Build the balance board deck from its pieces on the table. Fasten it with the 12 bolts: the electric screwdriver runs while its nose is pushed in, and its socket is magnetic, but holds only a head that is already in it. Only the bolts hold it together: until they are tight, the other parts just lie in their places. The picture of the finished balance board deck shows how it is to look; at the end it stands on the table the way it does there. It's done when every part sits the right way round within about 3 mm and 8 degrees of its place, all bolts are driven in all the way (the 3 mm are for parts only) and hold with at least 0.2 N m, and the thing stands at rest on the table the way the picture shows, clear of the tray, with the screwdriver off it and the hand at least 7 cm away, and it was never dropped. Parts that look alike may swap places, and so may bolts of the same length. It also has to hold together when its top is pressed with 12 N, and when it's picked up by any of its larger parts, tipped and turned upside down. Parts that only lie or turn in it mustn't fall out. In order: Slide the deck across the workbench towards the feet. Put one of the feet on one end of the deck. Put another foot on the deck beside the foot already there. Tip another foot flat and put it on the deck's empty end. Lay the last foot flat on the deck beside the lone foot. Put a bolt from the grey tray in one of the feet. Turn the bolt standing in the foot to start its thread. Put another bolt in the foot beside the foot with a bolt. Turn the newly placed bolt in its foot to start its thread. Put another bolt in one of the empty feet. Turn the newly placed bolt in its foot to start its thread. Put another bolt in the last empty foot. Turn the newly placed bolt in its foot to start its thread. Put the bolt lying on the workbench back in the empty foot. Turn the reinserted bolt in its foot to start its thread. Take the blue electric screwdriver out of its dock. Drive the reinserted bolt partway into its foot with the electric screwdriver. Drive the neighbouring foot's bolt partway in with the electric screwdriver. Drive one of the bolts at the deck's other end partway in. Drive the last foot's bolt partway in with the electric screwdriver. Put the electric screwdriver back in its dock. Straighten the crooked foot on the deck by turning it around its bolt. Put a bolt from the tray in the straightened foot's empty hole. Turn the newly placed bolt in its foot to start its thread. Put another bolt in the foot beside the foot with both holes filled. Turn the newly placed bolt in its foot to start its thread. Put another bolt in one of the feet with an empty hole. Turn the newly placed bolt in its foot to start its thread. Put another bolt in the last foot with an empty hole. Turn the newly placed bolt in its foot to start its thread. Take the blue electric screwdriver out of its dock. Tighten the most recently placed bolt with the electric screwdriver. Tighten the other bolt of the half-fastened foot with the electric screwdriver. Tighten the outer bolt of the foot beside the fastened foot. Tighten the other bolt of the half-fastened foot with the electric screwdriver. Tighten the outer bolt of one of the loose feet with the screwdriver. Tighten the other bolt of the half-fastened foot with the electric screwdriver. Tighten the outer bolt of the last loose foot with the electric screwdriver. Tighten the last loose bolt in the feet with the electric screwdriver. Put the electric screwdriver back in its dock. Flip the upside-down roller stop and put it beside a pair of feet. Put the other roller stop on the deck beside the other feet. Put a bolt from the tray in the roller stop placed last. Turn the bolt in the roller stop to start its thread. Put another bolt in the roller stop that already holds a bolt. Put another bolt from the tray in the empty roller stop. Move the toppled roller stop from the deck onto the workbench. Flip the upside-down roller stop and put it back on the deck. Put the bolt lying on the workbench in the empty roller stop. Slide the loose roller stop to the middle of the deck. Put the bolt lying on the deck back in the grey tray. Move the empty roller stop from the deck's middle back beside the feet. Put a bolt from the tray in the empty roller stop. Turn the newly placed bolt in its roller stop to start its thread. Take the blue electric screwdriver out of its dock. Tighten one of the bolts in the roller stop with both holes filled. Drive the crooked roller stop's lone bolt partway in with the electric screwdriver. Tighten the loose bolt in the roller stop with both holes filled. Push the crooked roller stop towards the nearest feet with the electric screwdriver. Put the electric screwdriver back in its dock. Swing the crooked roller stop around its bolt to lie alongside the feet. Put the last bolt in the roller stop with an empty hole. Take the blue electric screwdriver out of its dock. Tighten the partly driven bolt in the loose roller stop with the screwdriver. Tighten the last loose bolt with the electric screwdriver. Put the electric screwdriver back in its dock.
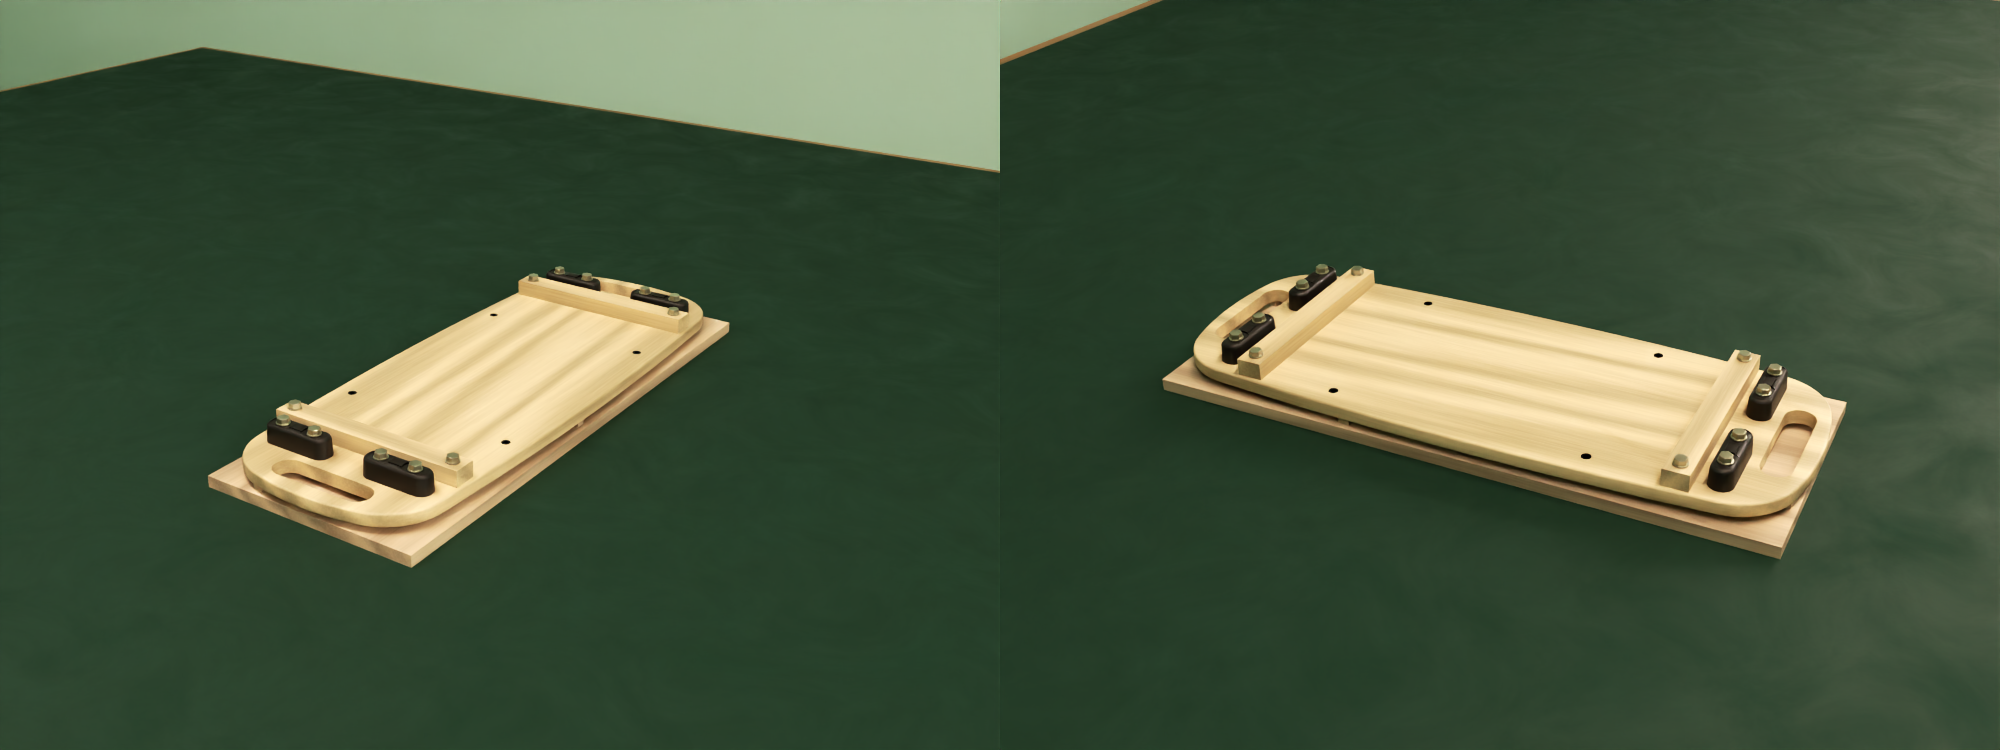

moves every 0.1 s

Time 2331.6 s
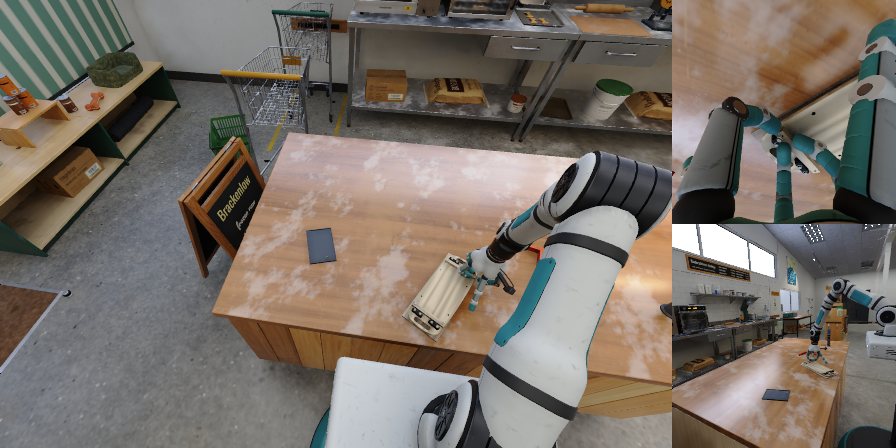C551 R614716368495600505422493562021t500481633i612464630m511515632r489515633l387463629e589568318

Ri501500499
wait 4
Ri502499498
hold
hold
Ri500500499
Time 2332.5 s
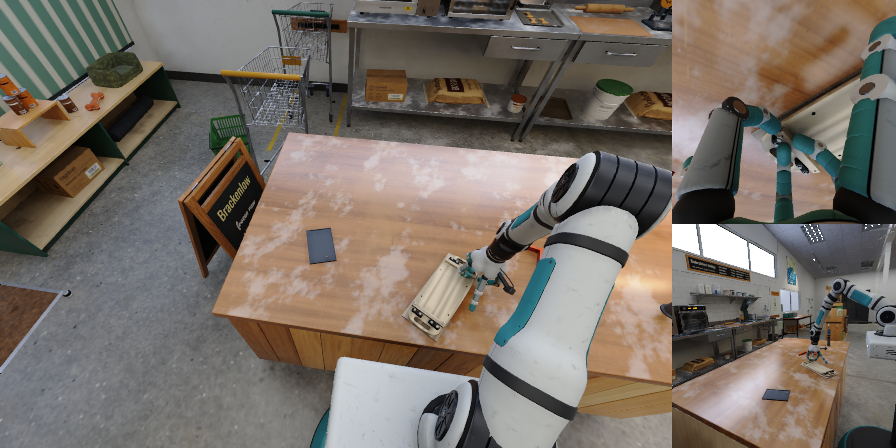C551 R614716368495600505422493562021t500481633i613463629m511515632r489515633l387463629e589568318

hold
hold
Ri503499497
Ri504499496
Ri504499496
Ri504499496
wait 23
R499497499
